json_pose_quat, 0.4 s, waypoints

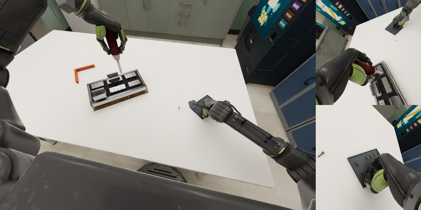R 467 -161 -3, 2 0 -100, 99 -17 2, 0, tips 18 39 105, 19 53 106, 7 45 63, -10 43 56, -22 42 51. L 477 261 305, -2 5 -100, -63 77 5, 26, tips 14 -24 124, 23 -64 125, 6 -65 125, -10 -43 56, -22 -42 51. Base. Head 12 56. Camera 92 16 561, 55 12 -83, 21 -98 0
{"right": {"position": [0.467, -0.161, -0.003], "rotation": [0.006, 0.764, 0.646, 0.011], "gripper": 0.000, "thumb": [0.018, 0.039, 0.105], "index": [0.019, 0.053, 0.106], "middle": [0.007, 0.045, 0.063], "ring": [-0.010, 0.043, 0.056], "little": [-0.022, 0.042, 0.051]}, "left": {"position": [0.477, 0.261, 0.305], "rotation": [0.000, -0.335, 0.942, 0.028], "gripper": 0.026, "thumb": [0.014, -0.024, 0.124], "index": [0.023, -0.064, 0.125], "middle": [0.006, -0.065, 0.125], "ring": [-0.010, -0.043, 0.056], "little": [-0.022, -0.042, 0.051]}, "base": [0.000, 0.000, 0.000], "head": [0.207, 0.971]}

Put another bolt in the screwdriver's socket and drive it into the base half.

{"right": {"position": [0.465, -0.162, 0.007], "rotation": [0.005, 0.763, 0.646, 0.009], "thumb": [0.018, 0.043, 0.105], "index": [0.020, 0.049, 0.105], "middle": [0.007, 0.045, 0.062], "ring": [-0.010, 0.043, 0.055], "little": [-0.021, 0.042, 0.051]}, "left": {"position": [0.477, 0.261, 0.306], "gripper": 0.011, "thumb": [0.015, -0.040, 0.120], "index": [0.022, -0.055, 0.123], "middle": [0.006, -0.058, 0.123], "ring": [-0.010, -0.043, 0.055], "little": [-0.021, -0.041, 0.051]}}
